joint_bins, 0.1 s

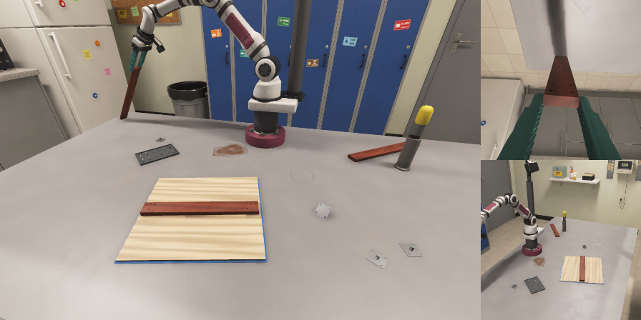R joints 94 36 69 -10 46 -13, -38 -618 271, -2 -58 -82, 100 -6 2, 40. Camera 867 158 434, -81 -26 -52, -29 96 -2

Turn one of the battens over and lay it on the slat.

128 130 123 127 132 148 97
